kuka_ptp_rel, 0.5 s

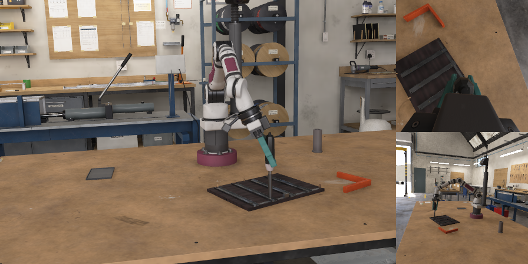R joints 5 50 69 10 69 -111, 538 50 129, 13 40 -91, 95 -31 0, 27. Camera 1698 -378 447, -97 17 -18, 18 98 -3

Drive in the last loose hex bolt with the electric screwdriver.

PTP_REL {A1 0.01, A2 0.01, A3 0.06, A4 0.05, A5 -0.08, A6 -0.02}
GRIP(0.5)
